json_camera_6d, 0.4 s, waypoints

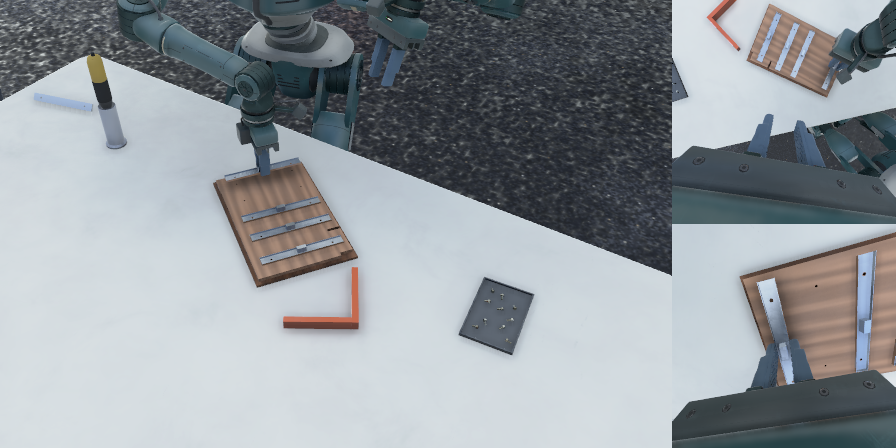R -157 -125 1421, -1 72 69, 37 64 -67, 18. L 86 -281 1246, -26 81 52, -55 -57 61, 30. Base. Camera 1692, 1 -73 -68
{"right": {"position": [-0.157, -0.125, 1.421], "rotation": [0.928, -0.254, 0.273, 0.373, 0.643, -0.669], "gripper": 0.018}, "left": {"position": [0.086, -0.281, 1.246], "rotation": [-0.794, 0.125, -0.595, -0.548, -0.571, 0.611], "gripper": 0.030}, "base": [0.000, 0.000, 0.000]}

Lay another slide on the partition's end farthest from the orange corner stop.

{"right": {"position": [-0.157, -0.118, 1.426], "rotation": [0.926, -0.256, 0.277, 0.376, 0.639, -0.671], "gripper": 0.015}, "left": {"position": [0.086, -0.281, 1.246], "rotation": [-0.793, 0.123, -0.596, -0.548, -0.572, 0.611], "gripper": 0.030}, "base": [0.000, 0.000, 0.000]}
